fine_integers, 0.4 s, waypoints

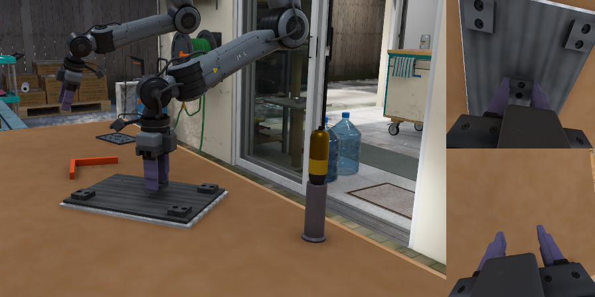R 267 -471 140, 19 -30 -94, -26 -93 24, 56. L 340 189 49, -1 0 -100, 89 45 -1, 38. Base. Camera 905 1049 400, -64 -72 -26, -75 66 1
26745,-47073,14046,28263,-3426,3302,5566,33957,18899,4886,-16484,-26664,31,3765,0,0,0

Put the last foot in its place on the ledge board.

12776,-53480,10718,30472,-7510,14,5566,34057,18884,4926,-16517,-26667,40,0,5,14,0
